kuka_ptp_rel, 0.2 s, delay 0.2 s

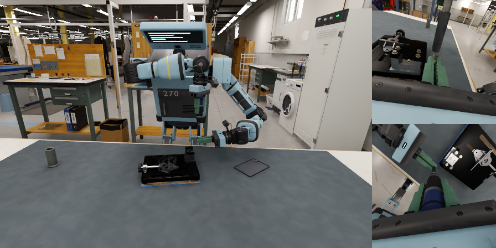R joints 121 -7 -82 82 94 -98 30, 417 125 1015, 0 0 -100, 86 -51 0, 31. L joints 34 45 -28 107 -56 54 -85, 414 128 860, 9 -99 -11, -100 -9 -1, 4. Torso joints 411. Base. Camera 1337 122 1271, -94 -6 -33, -7 100 1

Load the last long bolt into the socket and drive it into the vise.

R: PTP_REL {A1 -0.33, A2 0.15, A3 -0.22, A4 0.30, A5 -0.27, A6 0.23, A7 0.09}
R: GRIP(0.2)
L: PTP_REL {A1 -0.06, A2 0.08, A3 0.04, A4 0.12, A5 0.02, A6 -0.04, A7 0.05}
L: GRIP(0.0)
